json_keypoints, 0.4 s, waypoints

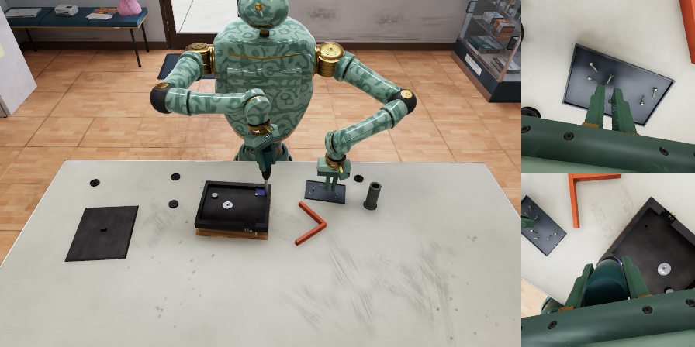R 498 11 197, 18 18 -97, 73 -68 0, 37. L 440 243 35, 0 0 -100, -6 -100 0, 11. Base. Camera 1406 -3 991, -74 -1 -68, -1 100 0
{"right": {"points": [477.0, -10.9, 313.2, 477.1, 30.6, 197.1, 519.1, -8.4, 197.3]}, "left": {"points": [440.0, 243.1, 154.7, 439.1, 227.6, 34.7, 441.0, 258.7, 34.7]}, "base": [0.0, 0.0, 0.000]}

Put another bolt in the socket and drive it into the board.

{"right": {"points": [477.2, -10.7, 308.0, 490.3, 18.7, 191.9, 505.0, 5.0, 191.9]}, "left": {"points": [441.5, 243.2, 152.1, 440.0, 227.7, 32.1, 442.9, 258.7, 32.1]}, "base": [0.0, 0.1, 0.000]}
